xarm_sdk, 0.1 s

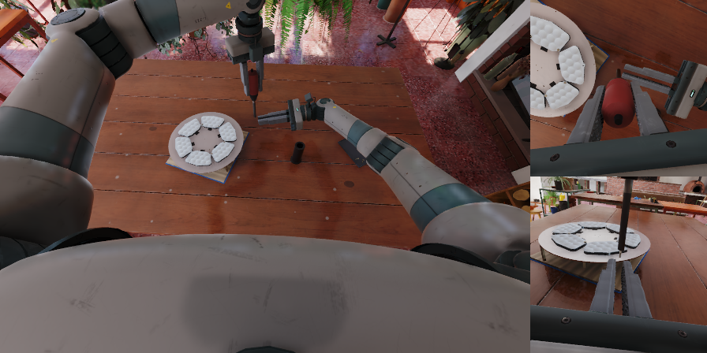R 672 45 94, -10 98 -18, 99 9 -5, 10. L 670 69 250, 0 0 -100, 49 -87 0, 36. Base. Camera 120 3 708, 43 2 -90, 5 -100 0
right.set_servo_cartesian([671.9, 45.4, 94.0, -165.2, -79.4, 80.6])
right.set_gripper_position(65)
left.set_servo_cartesian([669.5, 69.3, 249.9, -179.8, 0.0, 29.4])
left.set_gripper_position(242)
base.move(0.0, 0.0, 0.0)

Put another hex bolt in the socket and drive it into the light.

right.set_servo_cartesian([667.6, 7.6, 90.5, -137.3, -67.7, 50.4])
left.set_servo_cartesian([655.2, 97.1, 260.4, -179.8, -0.1, 29.4])
left.set_gripper_position(1)
base.move(0.0, 0.2, 0.0)
